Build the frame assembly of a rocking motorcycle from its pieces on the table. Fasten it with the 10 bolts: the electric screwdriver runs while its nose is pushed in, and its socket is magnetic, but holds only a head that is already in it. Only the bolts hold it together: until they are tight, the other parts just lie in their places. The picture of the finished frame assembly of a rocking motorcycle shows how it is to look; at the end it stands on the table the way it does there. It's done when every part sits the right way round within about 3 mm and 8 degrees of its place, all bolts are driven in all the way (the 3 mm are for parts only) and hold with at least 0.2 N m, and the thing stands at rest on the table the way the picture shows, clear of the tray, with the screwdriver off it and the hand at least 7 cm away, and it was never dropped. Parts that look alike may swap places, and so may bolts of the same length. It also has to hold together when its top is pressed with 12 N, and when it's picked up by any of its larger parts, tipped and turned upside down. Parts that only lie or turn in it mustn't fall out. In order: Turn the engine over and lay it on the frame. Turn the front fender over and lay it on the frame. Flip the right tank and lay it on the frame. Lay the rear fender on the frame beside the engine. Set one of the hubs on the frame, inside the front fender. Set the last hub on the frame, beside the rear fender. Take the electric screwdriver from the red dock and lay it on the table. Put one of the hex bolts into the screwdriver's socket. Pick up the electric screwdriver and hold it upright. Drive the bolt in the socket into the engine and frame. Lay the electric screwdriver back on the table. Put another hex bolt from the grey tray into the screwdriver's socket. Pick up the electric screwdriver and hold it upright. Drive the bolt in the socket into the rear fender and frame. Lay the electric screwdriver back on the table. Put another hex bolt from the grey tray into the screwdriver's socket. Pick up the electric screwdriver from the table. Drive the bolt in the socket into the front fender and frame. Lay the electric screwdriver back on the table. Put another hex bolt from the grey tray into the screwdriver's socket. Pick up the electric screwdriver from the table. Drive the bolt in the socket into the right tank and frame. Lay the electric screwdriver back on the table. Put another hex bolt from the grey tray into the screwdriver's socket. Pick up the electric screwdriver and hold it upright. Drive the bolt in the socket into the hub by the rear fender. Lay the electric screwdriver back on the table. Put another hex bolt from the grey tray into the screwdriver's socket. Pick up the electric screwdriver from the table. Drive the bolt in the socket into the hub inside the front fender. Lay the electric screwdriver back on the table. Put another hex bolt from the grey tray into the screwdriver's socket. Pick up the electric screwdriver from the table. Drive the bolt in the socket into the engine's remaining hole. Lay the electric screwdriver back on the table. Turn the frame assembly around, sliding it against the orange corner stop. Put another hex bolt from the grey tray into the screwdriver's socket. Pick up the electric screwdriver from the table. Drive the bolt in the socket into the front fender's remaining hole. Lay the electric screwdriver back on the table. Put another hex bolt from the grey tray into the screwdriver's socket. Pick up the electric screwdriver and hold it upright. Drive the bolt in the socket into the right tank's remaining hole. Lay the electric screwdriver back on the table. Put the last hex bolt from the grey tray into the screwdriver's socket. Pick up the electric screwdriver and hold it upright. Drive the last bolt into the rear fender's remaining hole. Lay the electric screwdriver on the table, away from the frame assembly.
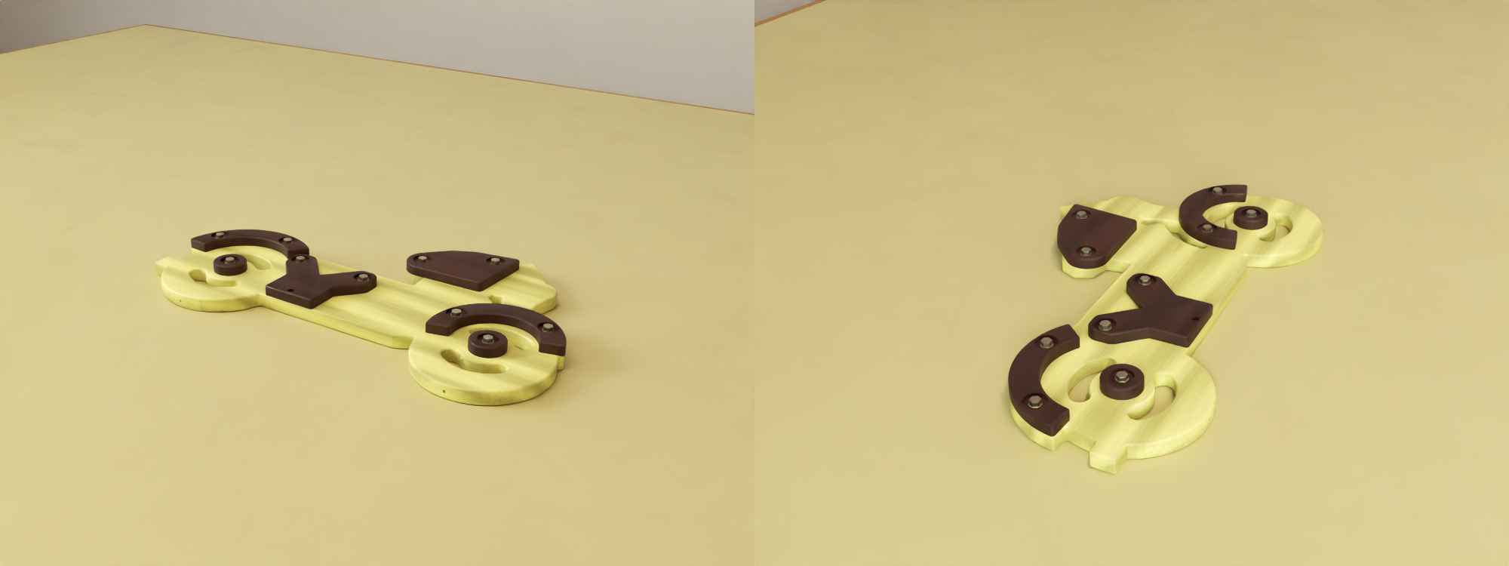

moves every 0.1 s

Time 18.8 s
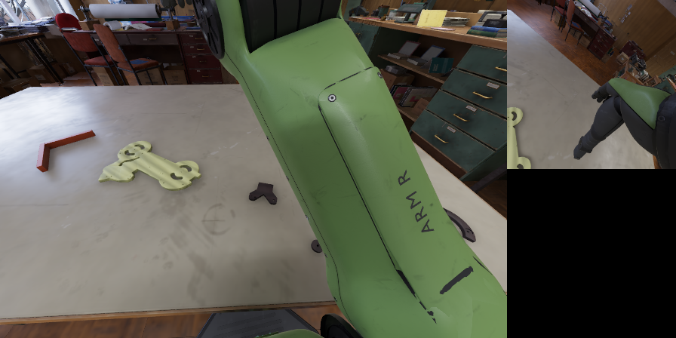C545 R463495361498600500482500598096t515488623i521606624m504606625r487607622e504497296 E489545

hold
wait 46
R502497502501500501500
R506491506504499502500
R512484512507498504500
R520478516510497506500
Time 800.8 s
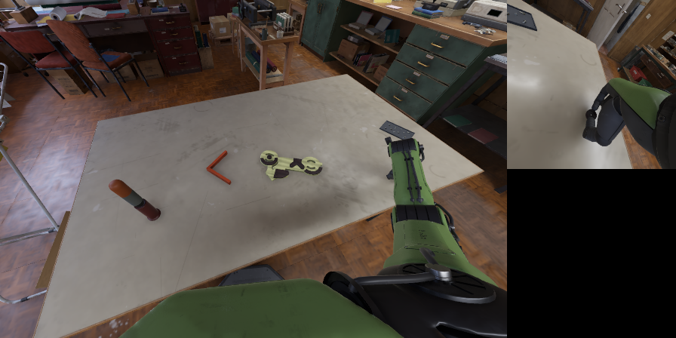C554 R655649350502600501599498487008t517531606i518563607m507545563r490543555e600597283 E495554

R500478500499502500500i501496498
R500481500499502500500
R500488500
Rr500500501
Ri500496499
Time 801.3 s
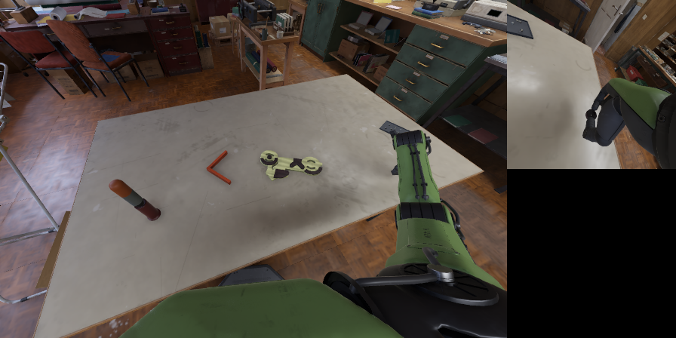C554 R655642350502600500599498486008t517531606i518563607m507545563r490543556e601595284 E495554

hold
hold
hold
R499500500
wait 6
Ri501496498
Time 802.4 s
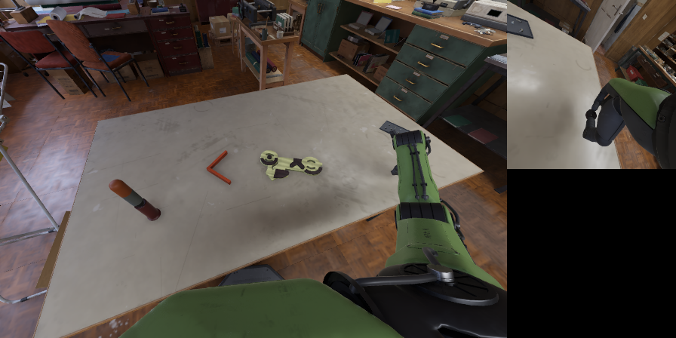C554 R655642350502600500599498486008t517531606i518563608m507545563r490543556e601595284 E495554

hold
hold
hold
Rt501504499
hold
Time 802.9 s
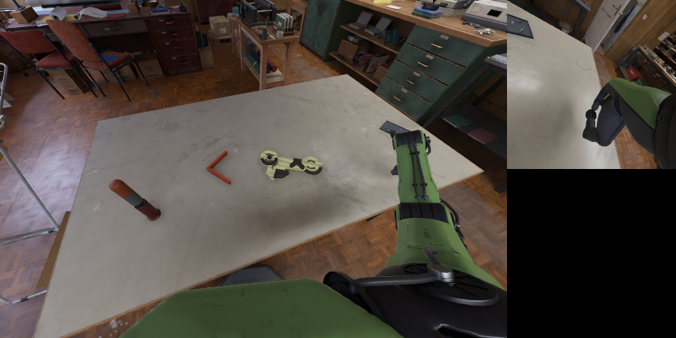C554 R655642350502600500599498486008t518531606i518563607m507545563r490543556e601595284 E495554

hold
hold
Rt500504498
hold
hold
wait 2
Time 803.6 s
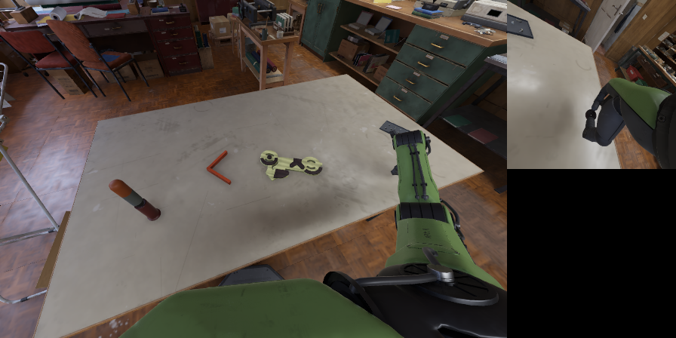C554 R655642350502600500599498486008t518531607i518563607m507545563r490543556e601595284 E495554

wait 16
R498500501500499500500
R491500506499496501500
R482500511499492501500
R472499515498488502500
R467499517498485502500
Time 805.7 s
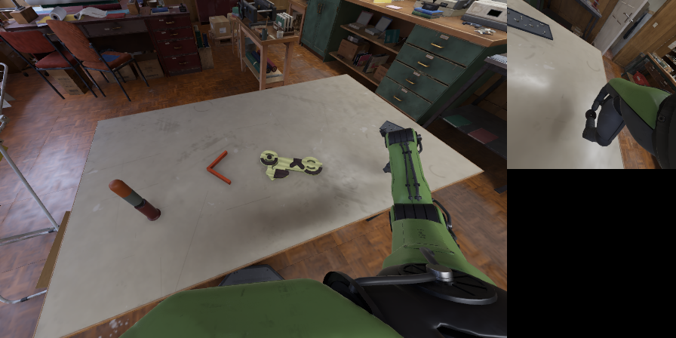C554 R648642353500600498600500496008t518531607i518563607m507545563r490543556e599597284 E495554

R464499518498484502500
R463500517498483502500m500500501
R461500517499483502500
R461500516499483501500
R460500514500483501500
